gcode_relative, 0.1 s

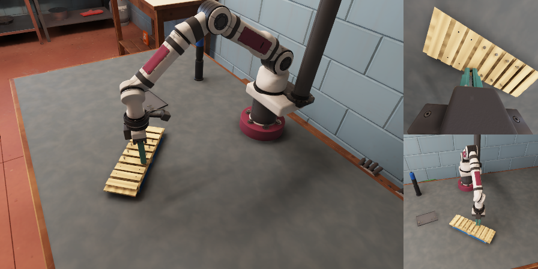R 483 -21 50, -1 0 -100, -31 -95 1, 6. Camera 667 580 685, -42 -63 -66, -85 53 4

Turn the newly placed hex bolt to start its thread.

G91 G1 X0.0 Y0.0 Z0.0 A0.0 B0.2 C-11.6 S0.0
